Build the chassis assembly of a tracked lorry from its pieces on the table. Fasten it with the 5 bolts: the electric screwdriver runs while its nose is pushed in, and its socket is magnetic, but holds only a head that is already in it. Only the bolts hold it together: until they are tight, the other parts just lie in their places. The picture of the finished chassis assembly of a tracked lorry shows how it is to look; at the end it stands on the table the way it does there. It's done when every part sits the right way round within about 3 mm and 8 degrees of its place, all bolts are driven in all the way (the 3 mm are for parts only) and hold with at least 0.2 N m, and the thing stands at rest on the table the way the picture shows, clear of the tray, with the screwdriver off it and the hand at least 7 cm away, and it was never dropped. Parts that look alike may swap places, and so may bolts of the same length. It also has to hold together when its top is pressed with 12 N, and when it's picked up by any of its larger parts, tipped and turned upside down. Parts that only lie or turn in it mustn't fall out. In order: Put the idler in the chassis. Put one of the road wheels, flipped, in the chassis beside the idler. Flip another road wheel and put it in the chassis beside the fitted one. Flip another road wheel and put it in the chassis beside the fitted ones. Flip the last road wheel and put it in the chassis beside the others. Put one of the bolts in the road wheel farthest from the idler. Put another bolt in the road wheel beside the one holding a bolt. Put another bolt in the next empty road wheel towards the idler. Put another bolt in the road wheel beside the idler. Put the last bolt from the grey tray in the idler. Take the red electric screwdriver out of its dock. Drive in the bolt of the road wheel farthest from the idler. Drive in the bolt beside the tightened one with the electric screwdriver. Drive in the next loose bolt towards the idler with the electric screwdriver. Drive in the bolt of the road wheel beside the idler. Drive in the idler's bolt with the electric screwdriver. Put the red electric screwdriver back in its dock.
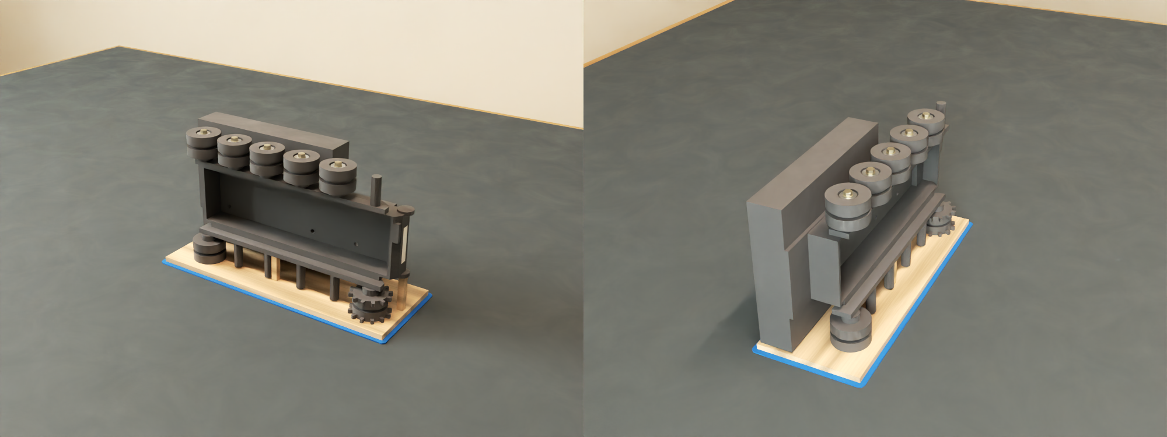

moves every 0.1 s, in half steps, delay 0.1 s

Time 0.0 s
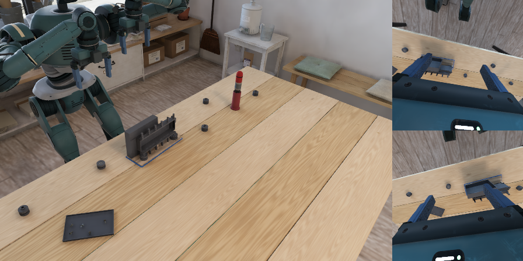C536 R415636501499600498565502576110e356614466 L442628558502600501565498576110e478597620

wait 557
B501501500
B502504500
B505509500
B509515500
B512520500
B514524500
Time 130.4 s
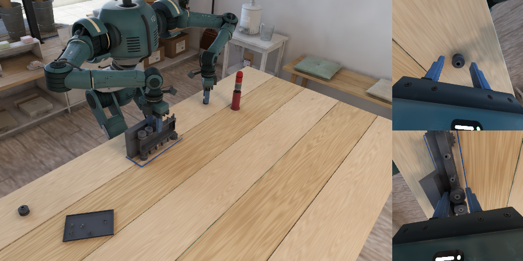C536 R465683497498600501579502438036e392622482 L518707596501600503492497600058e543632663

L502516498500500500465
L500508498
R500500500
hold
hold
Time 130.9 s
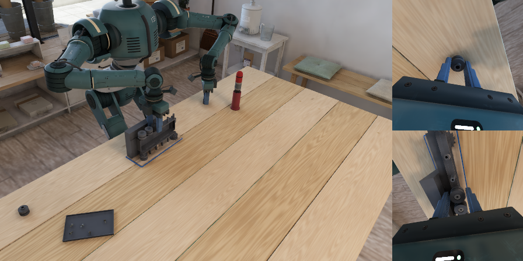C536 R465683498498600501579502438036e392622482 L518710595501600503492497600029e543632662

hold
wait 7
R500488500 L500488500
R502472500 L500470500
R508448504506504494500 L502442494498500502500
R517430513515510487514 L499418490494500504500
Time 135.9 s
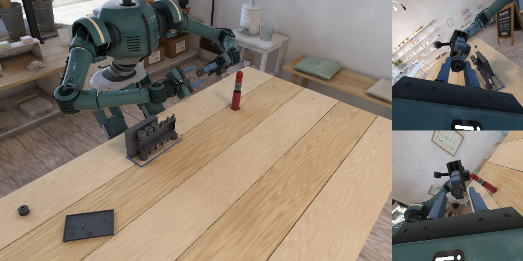C536 R505642537564499577555571455050e396645486 L508641537434503425448571548029e540648654

R513500515
R511500513500500500475
R507500510
hold
hold
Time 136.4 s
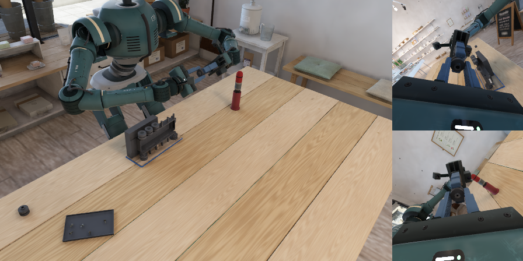C536 R507642539564499577555571456029e398645486 L508641537434503425448571548029e540648654

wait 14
L498500500500502500517
hold
hold
hold
R494500492 L506500506
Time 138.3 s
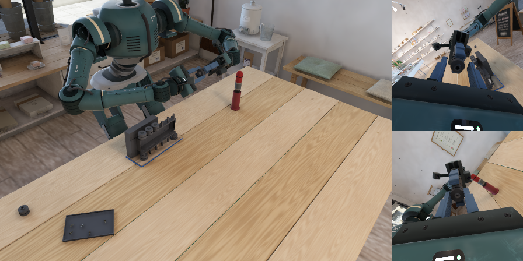C536 R508642539564499577555571455029e398645486 L508641537434503425449571549046e540648654

R479500479498500500500 L519500519
R466506466486500503500 L534502538e500486538
R460518462464498506500 L548504561506500496500
R458528463445496511500 L555508579513500489500
R456534465435492516500 L554512589521500481500
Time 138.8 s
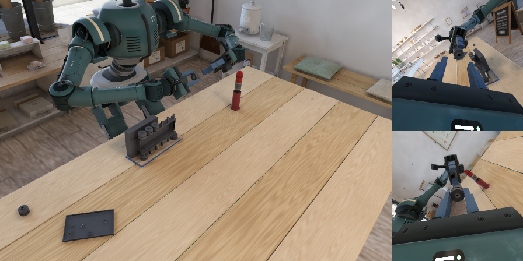C536 R499645531562519576553561441029e390637483 L517642549434509425451570552046e540643666

R456536465433490518500 L550520593527500476500
R458536465435486520500 L550526595529500476500
R458534465435482520500 L552528597529500476500
R456532465437480522500 L558526597528502474500
R454530463439478524500 L560524596530502474500
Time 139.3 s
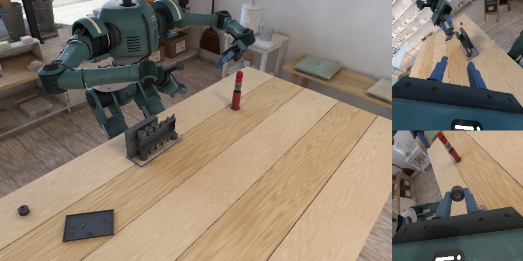C536 R488654521546569556555528421029e388622482 L531648575440540431466565568046e535632683

R453528459439474526500 L560522596530500474500
R451526457442472528500 L560524596529500476500
R451526457444470530500e526462502 L560522592527500476500
R453530455448468531500 L551516579525500478500
R455538457450468535500 L536510556519500485500
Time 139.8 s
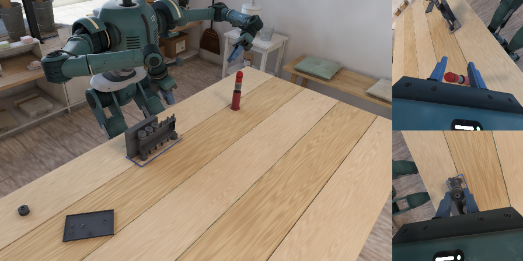C536 R476660510518596523569504427029e392615482 L545653597450565443477553582046e531627692

R466548466460474531500 L522506533513502491500
R481554481477484517500 L511504513506502496500
R492550493493494508500
R498534500498498502500
R502518502
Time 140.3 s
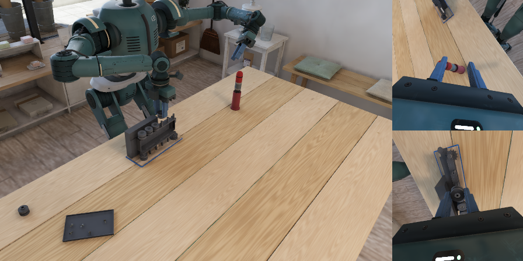C536 R470671504498600501579502438029e399613483 L549654604454572449480548585046e530625693

R500512504
R500508502
R500506502
hold
hold
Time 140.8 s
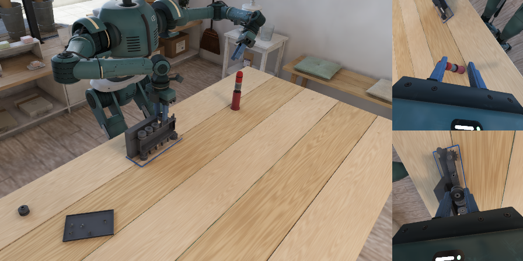C536 R471674505499600500579501439029e399615483 L549654603454572449480548586046e530625693

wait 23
R500504500
R500508500
R500510500
R500510500
R500510500
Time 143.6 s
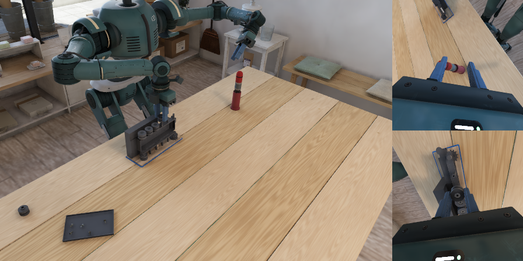C536 R471675505499600500579501439029e399615483 L549654603454572449480548585046e530625693

R500510500
R500510500
R500510498
R502510498
R502510500
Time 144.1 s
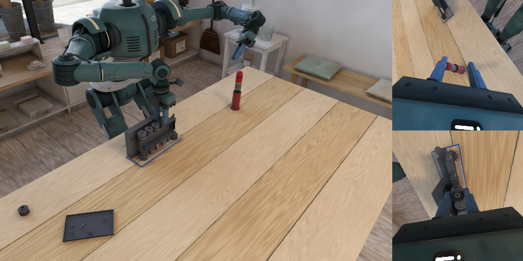C536 R471678505499600501579501439029e400617482 L549654603454572449480548585046e530625693

R502510500
R500510500e502496500
R500510500 Le500496502
R500512500e502500500
R500510500 Le500506500
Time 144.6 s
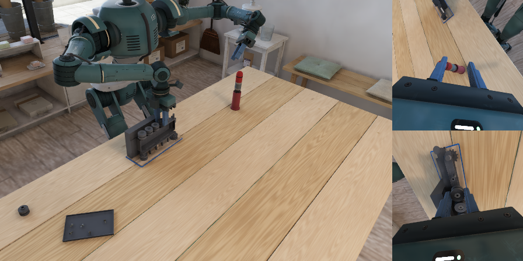C536 R471681505499600500579501439029e400617482 L549654604454572449480548586046e529624693

Re502498500
Le500510500
R502502500 L502500498
L500504500
hold
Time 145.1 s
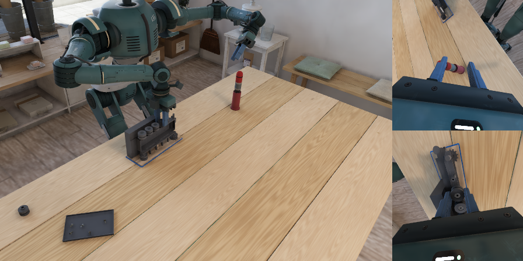C536 R471681505498600501579502439029e400618482 L549654603454572449480548585046e530625693

hold
hold
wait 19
R500502500500500500514
R500502500500500500507
hold
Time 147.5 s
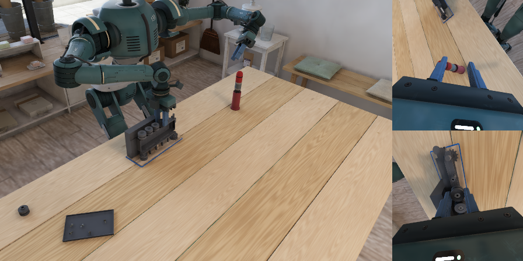C536 R471681505498600500579502439036e400618482 L549654603454572449480548585046e530625693

hold
R500496500
R500486500
R498470500
R498448500
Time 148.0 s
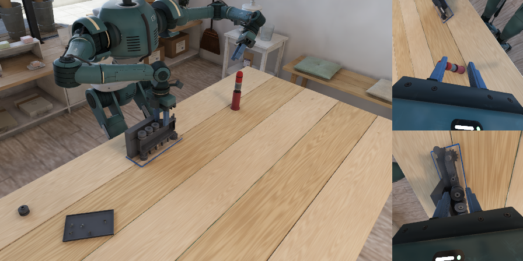C536 R470678505499600500579501439036e400617482 L549654603454572449480548585046e530625693

R500428502
R500420502e500462504
R498420504
R498434502
R498454500
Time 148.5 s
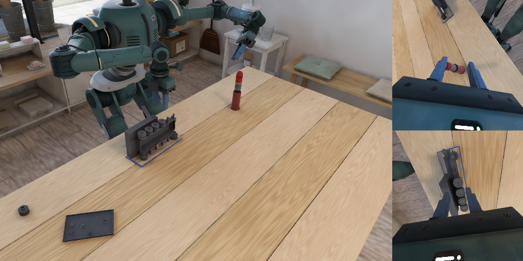C536 R470659505499600500579501439036e399609483 L549654603454572449480548585046e530625693

R500478498
R500492498
hold
R500500500
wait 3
B501497500
B502492500
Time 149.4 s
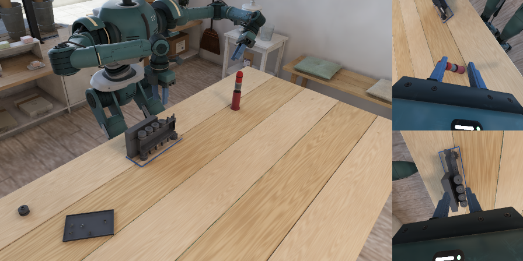C536 R470656505499600500579501439036e399608483 L549654603454572449480548585046e529625693

B503487500
B504483500
B504479500
B505475499
B506471499
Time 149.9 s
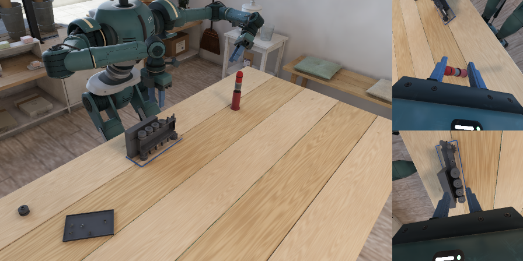C536 R467656499498600500579501439036e396608477 L545654597454572449480548585046e526625687

B507468500
B508466500
B508464500
B508462499
B508461499
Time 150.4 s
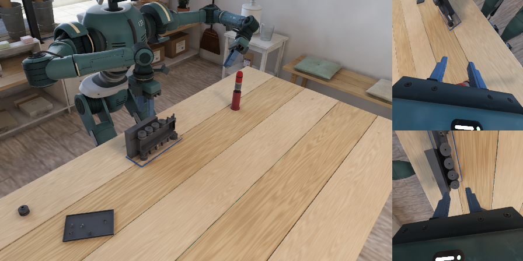C536 R458656483498600500579501439036e387608462 L537654582454572449481548585046e518625671

B509461500
B509461500
B509462500
B508464499
B507466499
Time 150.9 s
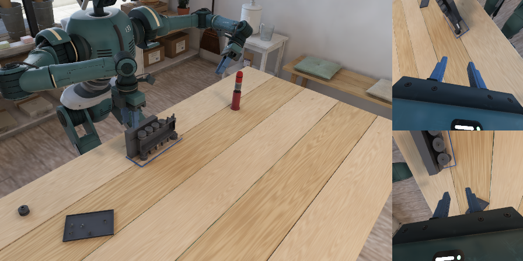C536 R447656463499600501579501438036e375608440 L526654561454572449481548586046e506625649

B507468500
B506471500
B506474500
B505478500
B504482500
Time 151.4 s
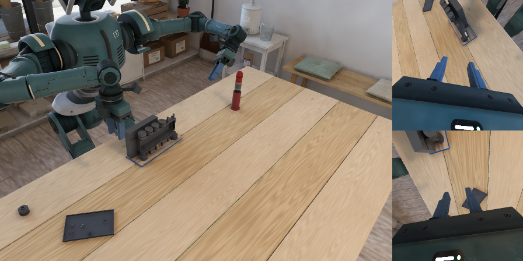C536 R440656450499600501579501438036e369608429 L519654548454572449481548586046e500625638

B503487500
B502492500
B501496500
hold
hold
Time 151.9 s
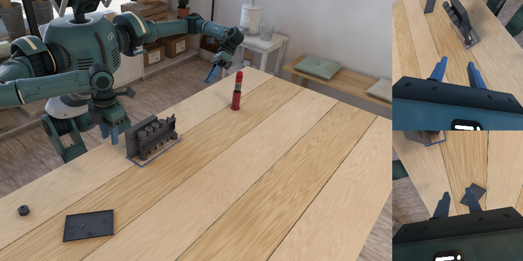C536 R437656444499600501579501438036e366608423 L516654542454572449481548586046e497625632

hold
hold
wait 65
R498500500500500500522 L500500498500500500504
R486508493500510500500 L493498486498496506500
R469518486500522500500 L482494469497492514500
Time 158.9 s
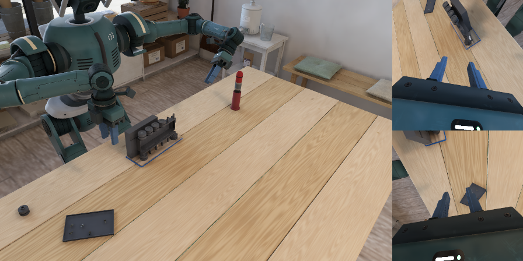C536 R437656444499600500578501438042e366608423 L516654542453572449480548585050e497625632

R444530475500538500500 L465490446495488524500
R424538467500552500500 L452484429494482532500
R409542461500560500500 L445480415492480541500
R405542462500564500500 L442478411493480545500
R407544462500564500500 L444478407493484547500
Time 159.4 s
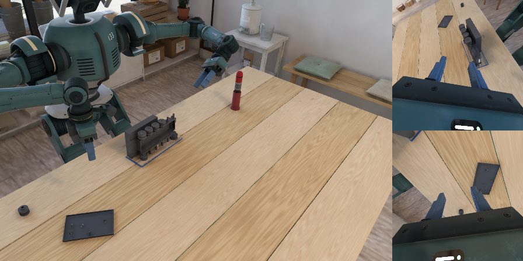C536 R418665437499600501546501411058e348613423 L505651525444555438456543579050e500627628

R407546462500564500500 L446478409495484546500
R405548462500564502500 L446478409495486548500e521524453
R403546462500564502500 L446478411495488548500
R405544462500564500500 L446478411495490548500
R407544460500564500500 L445482415495492548500
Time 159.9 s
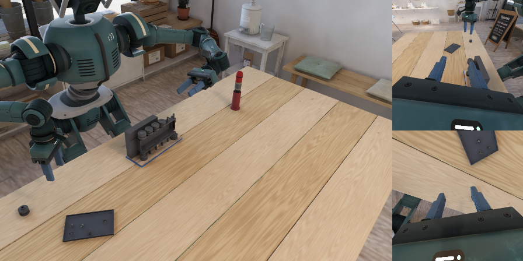C536 R390678426500600501482501402058e317622435 L489645499434522428431519570050e507636612

R409548459500564500500 L443486419497494544500
R409552459500562502500 L443486421496496538500
R422564469500552502500 L454490437497498524500
R441576480500538500500 L469496456499500512500
R465570488500522500500 L485500477
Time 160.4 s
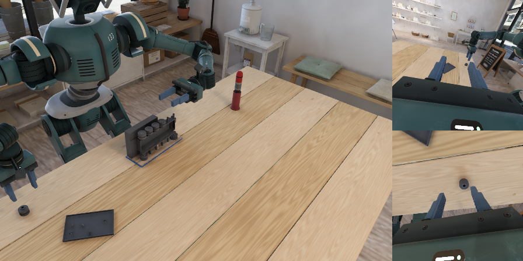C536 R369694418501600502437502422058e303623446 L476642481432501426426500568050e508645597

R484554493
R496532498498502500500
hold
hold
hold
